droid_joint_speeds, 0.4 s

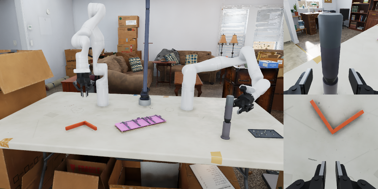R joints 16 13 20 116 -5 52 25, 400 -330 192, 0 0 -100, 31 -95 0, 17. L joints -98 75 -58 101 -21 49 122, 471 540 154, 68 -69 -26, -71 -70 0, 62. Camera 1583 190 542, -95 -13 -28, -13 99 0

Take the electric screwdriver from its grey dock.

[0.00, 0.00, 0.00, 0.00, 0.00, 0.00, 0.00, 0.80, 0.14, 0.07, -0.04, 0.07, -0.04, -0.24, 0.03, 0.27]
